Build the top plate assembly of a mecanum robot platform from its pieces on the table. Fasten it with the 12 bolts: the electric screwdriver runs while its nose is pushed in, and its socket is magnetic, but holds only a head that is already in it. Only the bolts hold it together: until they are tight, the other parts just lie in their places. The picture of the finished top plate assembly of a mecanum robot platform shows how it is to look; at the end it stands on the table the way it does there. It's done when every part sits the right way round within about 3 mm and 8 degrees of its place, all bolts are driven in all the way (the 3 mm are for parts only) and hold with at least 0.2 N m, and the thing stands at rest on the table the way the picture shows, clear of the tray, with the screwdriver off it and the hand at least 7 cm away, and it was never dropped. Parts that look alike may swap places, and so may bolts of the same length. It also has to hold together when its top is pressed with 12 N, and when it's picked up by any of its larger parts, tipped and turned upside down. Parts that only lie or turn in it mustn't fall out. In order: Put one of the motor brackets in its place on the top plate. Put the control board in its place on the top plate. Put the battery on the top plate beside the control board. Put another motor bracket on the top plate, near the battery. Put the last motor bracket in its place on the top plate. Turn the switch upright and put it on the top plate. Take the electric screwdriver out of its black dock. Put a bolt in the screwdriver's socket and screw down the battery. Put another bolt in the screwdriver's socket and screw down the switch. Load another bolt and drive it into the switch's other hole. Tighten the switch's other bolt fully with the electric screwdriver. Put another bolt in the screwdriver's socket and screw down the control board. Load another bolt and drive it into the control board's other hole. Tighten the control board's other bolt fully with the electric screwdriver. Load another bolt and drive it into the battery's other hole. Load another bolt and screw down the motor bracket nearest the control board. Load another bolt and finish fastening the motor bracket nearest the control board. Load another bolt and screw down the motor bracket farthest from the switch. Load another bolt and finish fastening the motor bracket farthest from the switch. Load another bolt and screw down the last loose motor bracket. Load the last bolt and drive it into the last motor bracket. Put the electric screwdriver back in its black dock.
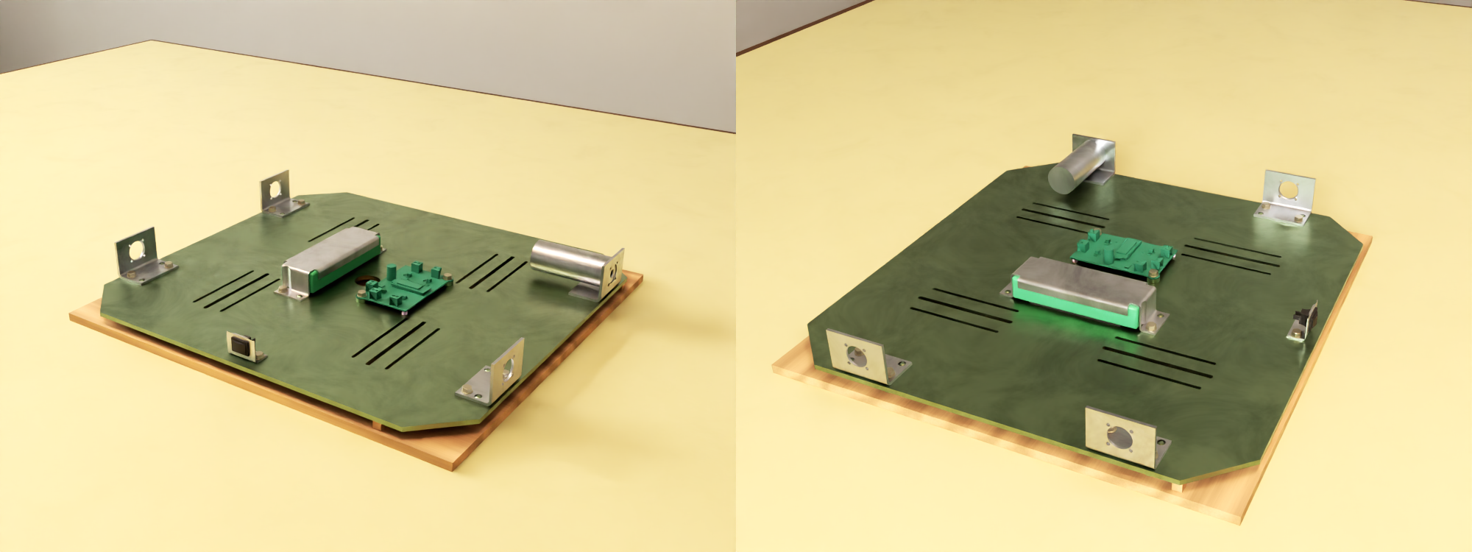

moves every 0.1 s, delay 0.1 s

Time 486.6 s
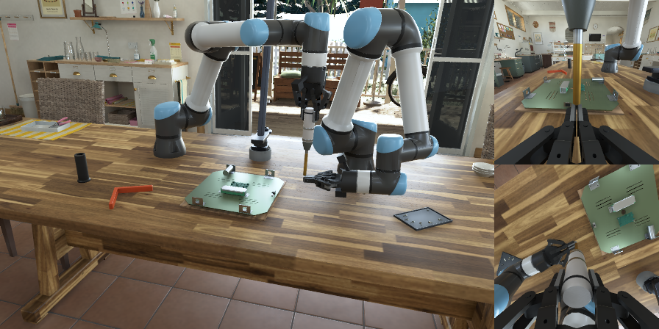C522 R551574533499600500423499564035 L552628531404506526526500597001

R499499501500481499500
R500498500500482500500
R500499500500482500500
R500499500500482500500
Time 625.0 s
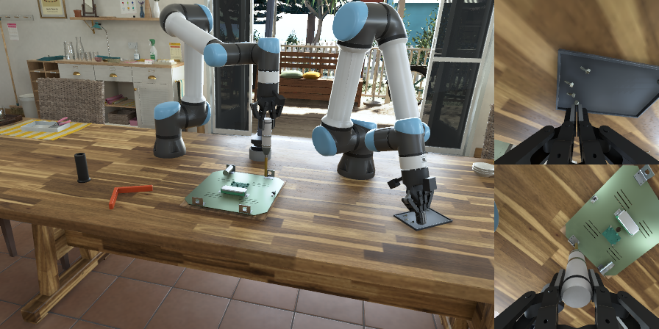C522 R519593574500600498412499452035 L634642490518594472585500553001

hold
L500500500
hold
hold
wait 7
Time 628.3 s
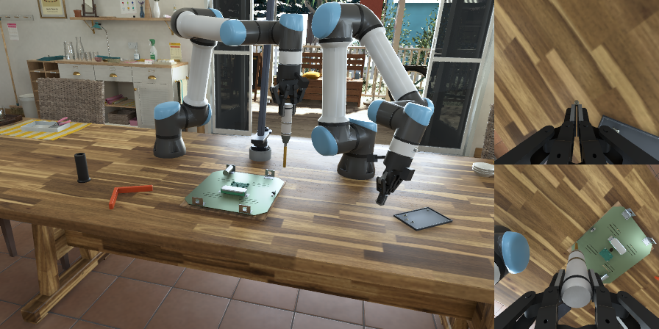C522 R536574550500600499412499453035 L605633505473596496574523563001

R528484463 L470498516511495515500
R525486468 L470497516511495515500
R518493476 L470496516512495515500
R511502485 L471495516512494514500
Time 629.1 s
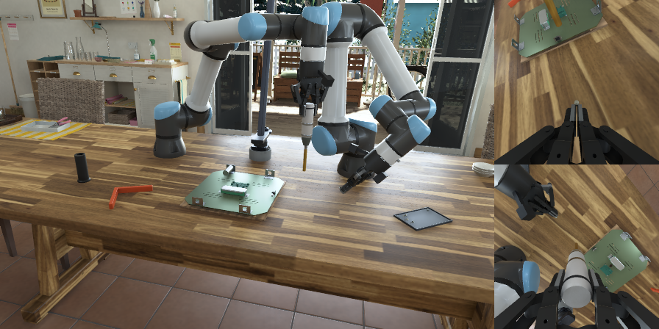C522 R549571533500600499411499454035 L579630518436575517552525582001

L470496514513493512500
L471496515513493512500
L471497516513493512500
L472497515513493511500
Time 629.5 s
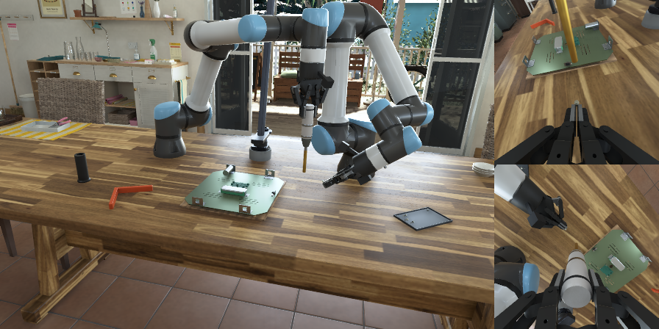C522 R549572533500600499411499454035 L566628524423559523539516591001

L475498513513493509500
L479498511511494508500
L485498508508495506500
L489499506506496504500
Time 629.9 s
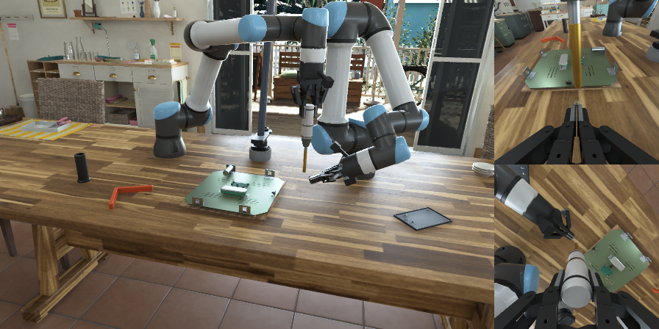C522 R549571533500600499411499454035 L556627529414545524529505596001

L493500504504498503500
L496500503502499502500
L497500502501499501500
hold
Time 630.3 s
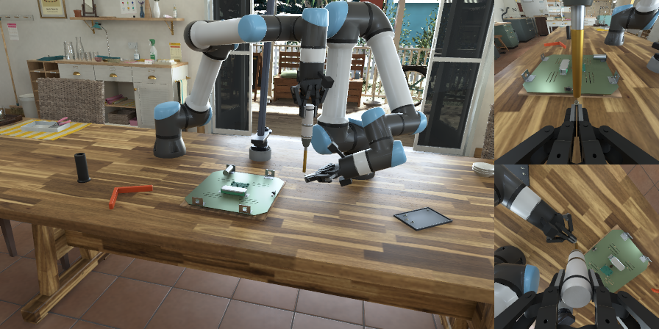C522 R549571533500600499411499454035 L554627531412541523526501597001

hold
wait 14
R500501500
R500504500
R499504500
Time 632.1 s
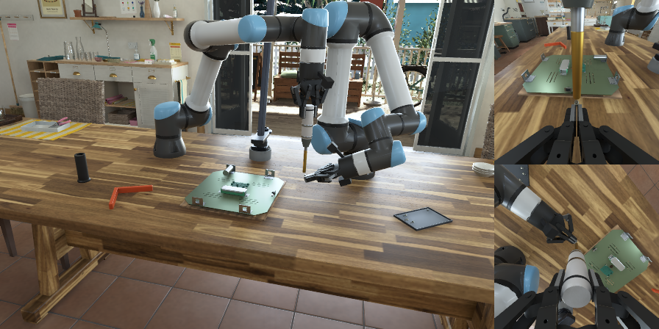C522 R549572533500600499411499454035 L553627531412540523525501597001

R499503500 L500499500
R500502499
L500500500
R501502500
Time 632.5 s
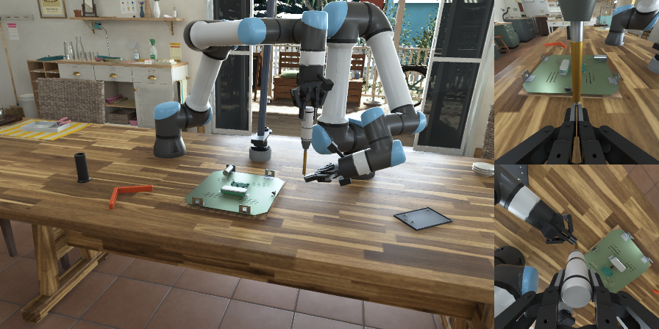C522 R549573533500600499411500454035 L553627531412541523525501597001

R502502500
R502501499 L500499500501500501500
R502501499
R502501500
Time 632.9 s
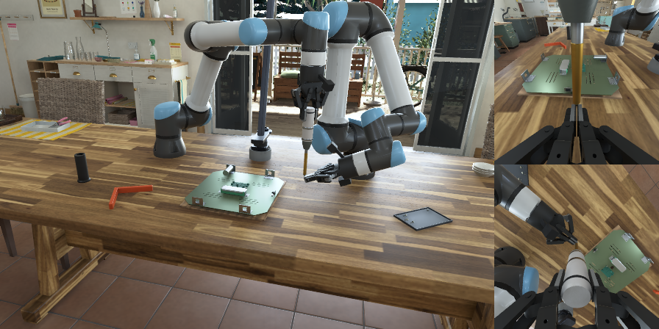C522 R550574532499600500411499454035 L553627531411540523525500597001

R502501500
hold
hold
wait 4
R501500500499504499500
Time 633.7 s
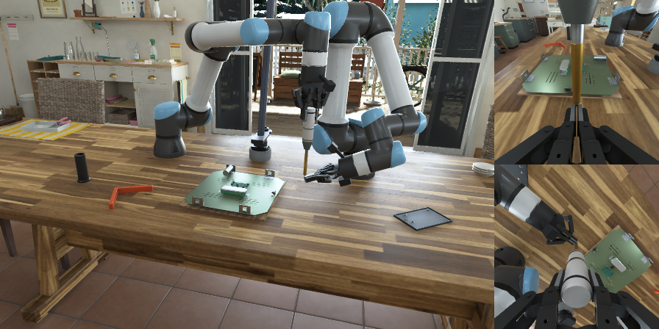C522 R550574532499600500411499454035 L553627531411540523525500597001

R501499500499508499500
R501499500499512499500
R500499500500516499500
R500499500500518499500
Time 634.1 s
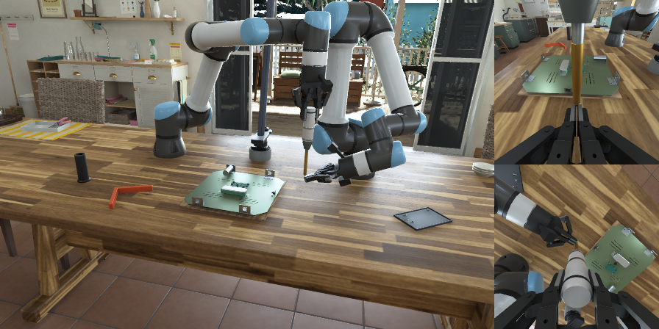C522 R550574532499600500406499467035 L553627531411540523525500597001

R501500500499518499500
R501500500499519499500
R501499500500519499500
R500499500500518499500
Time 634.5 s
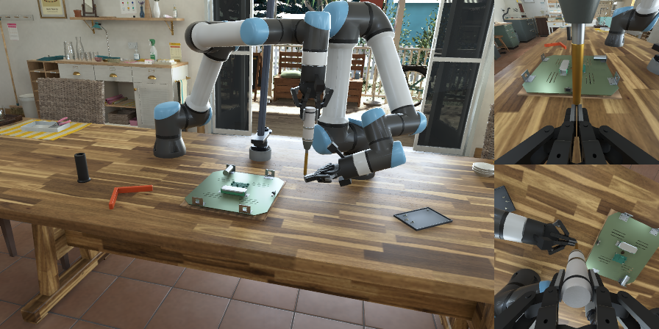C522 R550574532499600500400499495035 L553627531411540523526500597001

R500499501499518499500
R500499501500519499500
R501499500500519499500
R501498500500518499500
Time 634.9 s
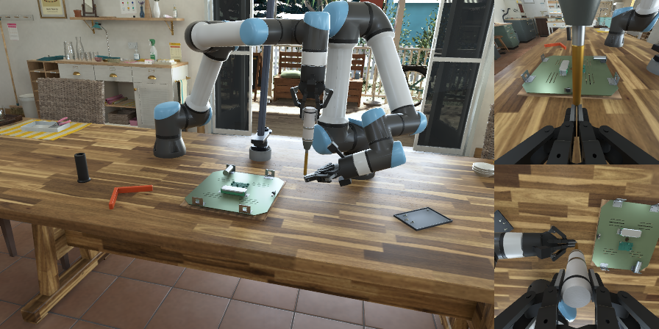C522 R551574533499600499403499523035 L553627531411540524526500597001

R501498500500518499500
R500498499500518499500
R500499500500518499500
R500499500500519499500 L500500500499500498500
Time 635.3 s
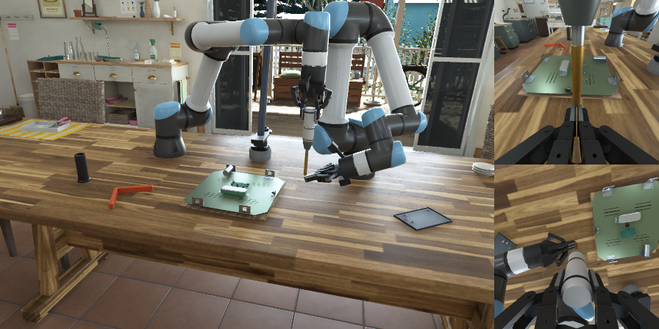C522 R551574532499600500412500548035 L553627531411540523526500597001

R501499500500519499500 L500500500499500496500
R500499499500519499500 L500499500499500495500
R500499500500518499500 L501499499498500494500
R500499500500516499500 L501499499498500494500
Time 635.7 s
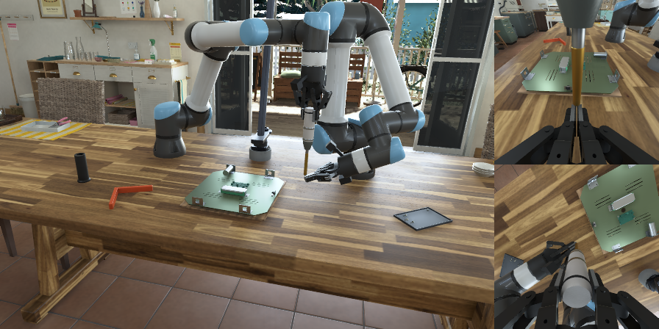C522 R551574532500600499432500574035 L554626531414546523526500597001

R500500500500514500500 L501499500498500493500
R500500500500511500500 L501499500498499494500
R499499500500507500500 L500499500499499495500
R499499501500504500500
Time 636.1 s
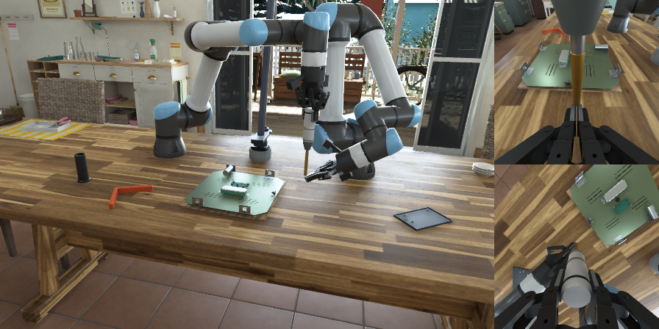C522 R551574532500600499445501583035 L554626531418554521525500597001

hold
R500499500 L501500500499500500500
hold
L500500500500500500500
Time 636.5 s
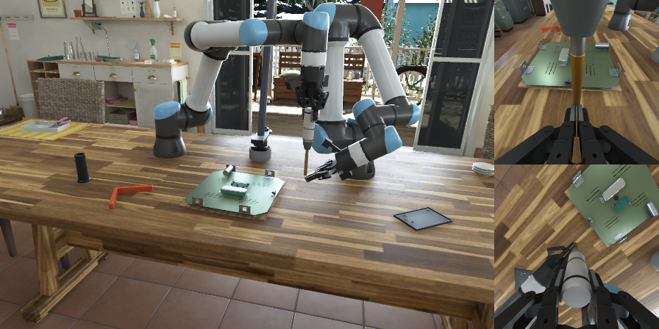C522 R551574532500600499447501585035 L554626531419555521525501597001

R500499500500500501500
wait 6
R499499500500500501500
hold
hold
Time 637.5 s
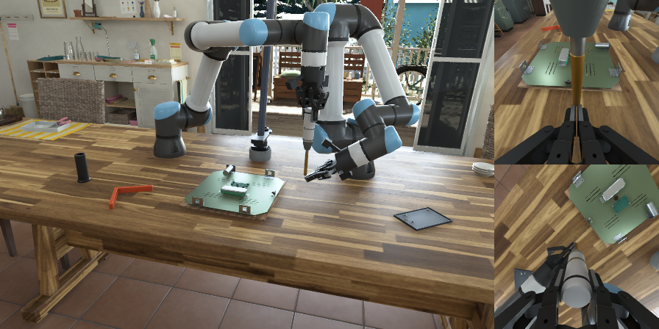C522 R551574532500600499447501585035 L554626531419555521525500597001

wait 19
L500501500500500500514
L500501500500500500512
L500500500
hold
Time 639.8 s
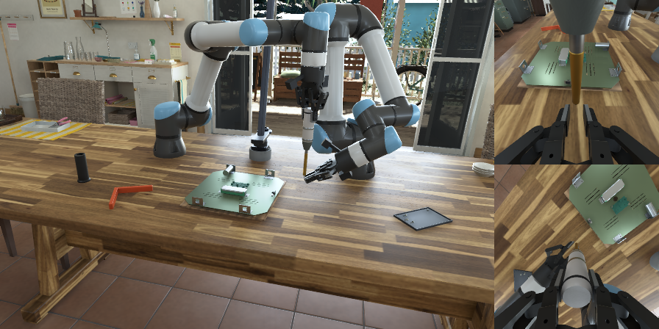C522 R550574532499600499447500585035 L554626531419555521525500597017

hold
hold
R500496500 L501499499
R501493501 L503497499
R498492505500498499500 L508496498498502500482
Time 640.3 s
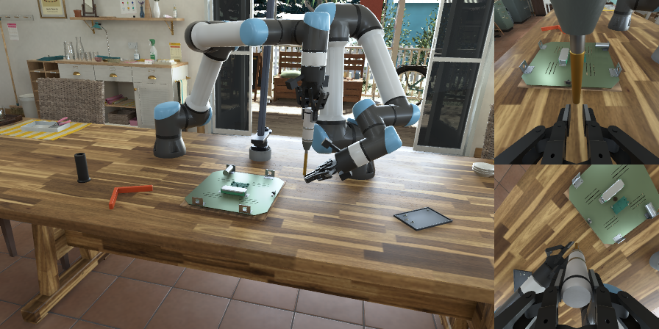C522 R550574532499600499447500585035 L554626531419555521525500597018

R492493511500493500500 L514494495495504499500
R485496518500488500500 L517495493492506499500
R481502524500485500500 L516499492488509498500
R479506527500483500500 L516501492486512498500
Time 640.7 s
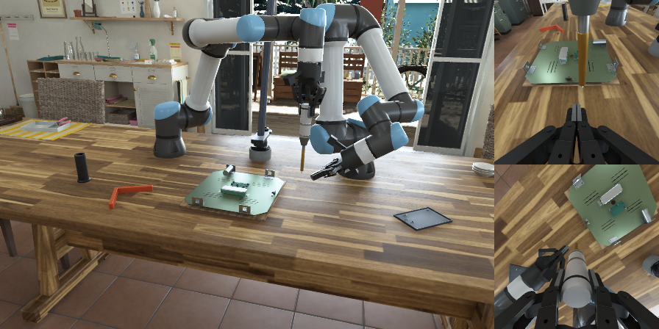C522 R547572537500600499439500579035 L559624529421557521530507595000

R478507528500483500500 L517502492486512498500
R478507527500483501500 L516502492486512498500
R478506527500483501500 L516502491486512497500
R478507527501482500500 L516502491486513497500
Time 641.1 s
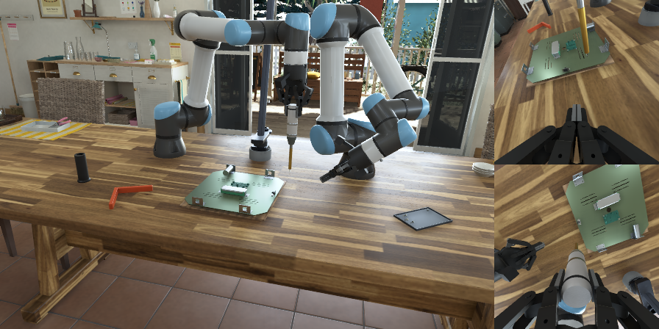C522 R538575549500600499420501561035 L566625526426564521546525585000

R478507527501482500500 L516503491486513497500
R480507526500484501500 L516503491486513497500
R483505524500486501500 L517502491486513497500
R487504519500489500500 L516502491487513497500
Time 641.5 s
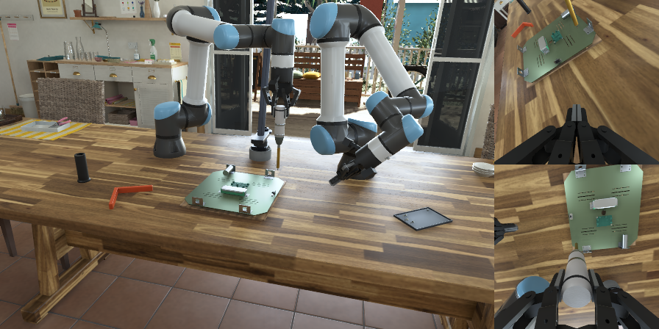C522 R528579560500600499408500538035 L574626522433571521563539568000

R490503513500492500500 L516503491488513497500
R494503507500495501500 L515503492488514497500
R498504503 L516502491487514496500
R501504500501500500500 L516502491488514496500
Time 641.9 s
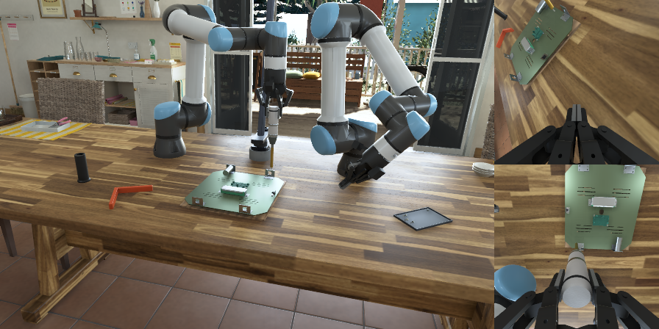C522 R524581566500600499403500526035 L581627518440578519576547545000

R501503500 L517502492489514496500
R500502500 L517503492489515496500
L517503491489515496500
L518503491489515496500
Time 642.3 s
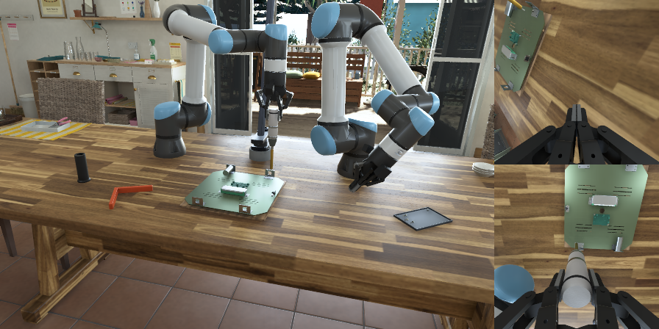C522 R524583566500600500403500526035 L589628514450585517586548516000

L518503490489515496500
L518503491490515496500
L518503492491515495500
L517502491491516495500
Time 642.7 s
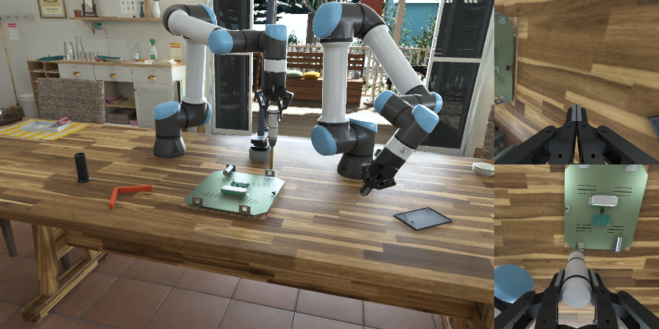C522 R524583566500600500403500526035 L596629510457589514589544491000

L517502491491516495500
L517502490491516494500
L518503490491516494500
L517503490492516494500
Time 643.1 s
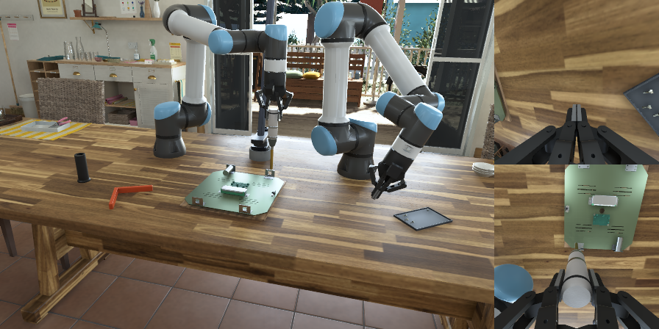C522 R524583566500600500403500526035 L604630506467594511587535465000

L517502491493516494500
L517501490493517494500
L518501489493517494500
L519502489494517494500
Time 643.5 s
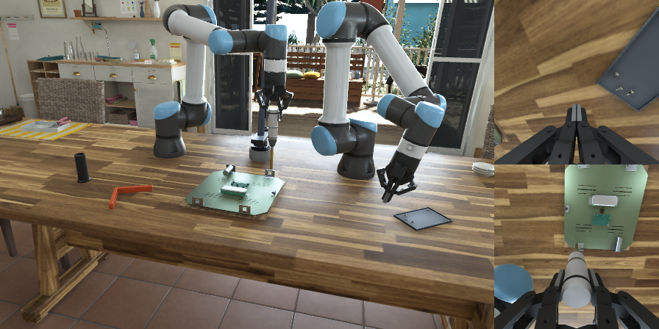C522 R524583566500600500403500526035 L611631502477597508577523441000

L519503491495517493500
L518503491495517493500
L518502490495516493500
L518502490496516493500
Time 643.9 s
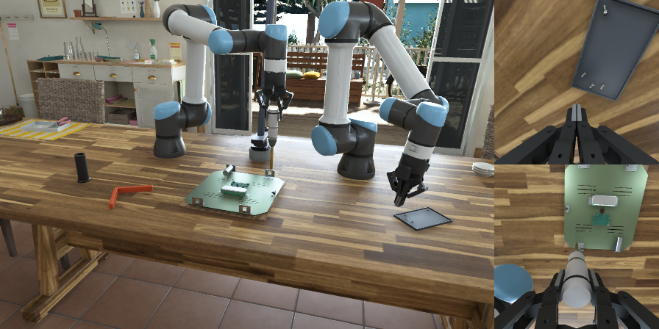C522 R524583566500600500403500526035 L619632498488599504561511421000

L517502491496515493500
L514502493497512494500
L509503495498509495500
L505505497499505497500
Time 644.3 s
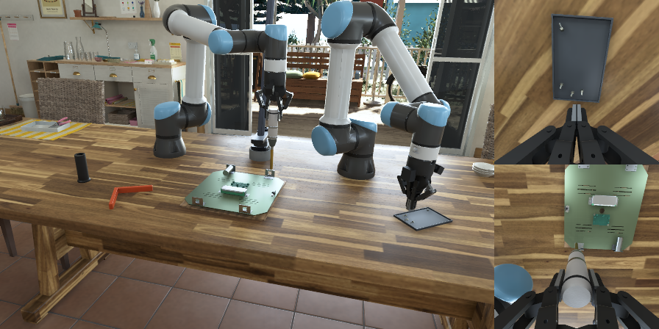C522 R524583566500600500403500526035 L627633494498600501543502410000

L502507499499502499500
L501507500
L500505500
hold
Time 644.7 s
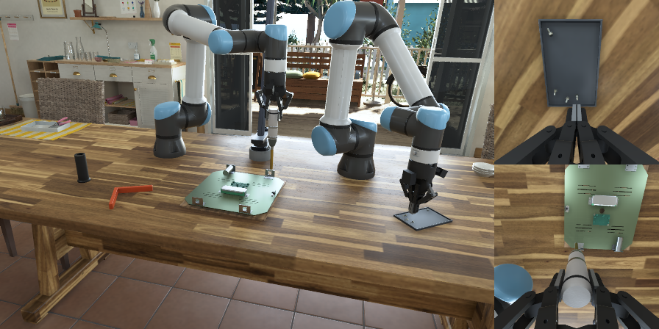C522 R524583566500600500403500526035 L628635493500600500538500408000

hold
hold
hold
hold
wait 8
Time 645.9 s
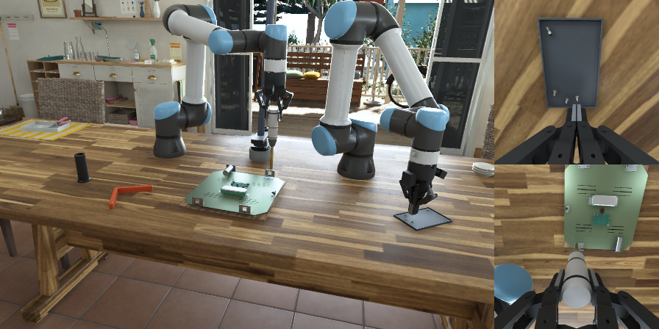C522 R524583566500600500403500526035 L628636493500600499539499408000

hold
hold
hold
hold
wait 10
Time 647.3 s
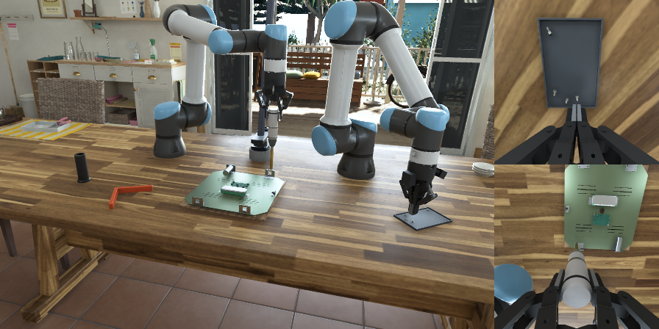C522 R524583566500600500403500526035 L628636493500600499539499408000

hold
hold
hold
hold
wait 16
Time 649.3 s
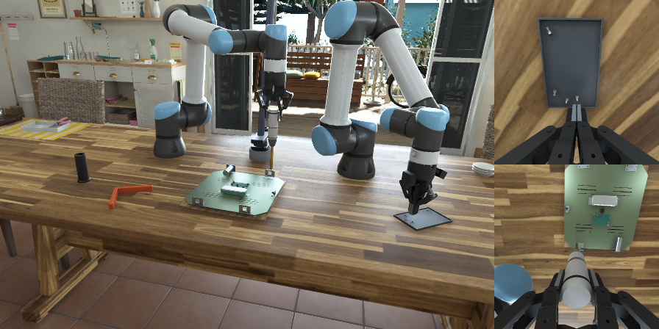C522 R524583566500600500403500526035 L628636493500600499539499408000

L501503500
L501508500
L500512500
L500512500
L501509500500500499500
